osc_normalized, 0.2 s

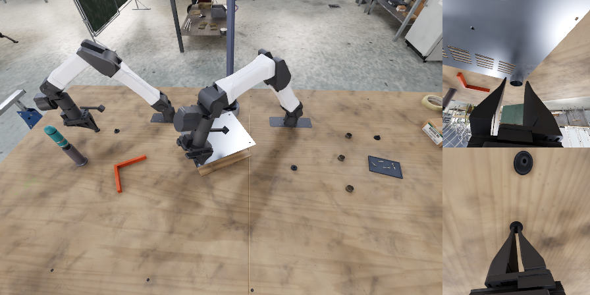R 164 -646 20, 3 2 -100, 96 29 3, 7. L 374 -88 98, 30 -35 -89, 78 62 1, 38. Camera 806 51 719, -62 -8 -78, -8 100 -4

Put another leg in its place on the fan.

[0.000, 0.000, 0.000, 0.000, 0.000, 0.000, 0.93, 0.023, 0.036, 0.090, -0.002, -0.001, 0.024, 0.00]
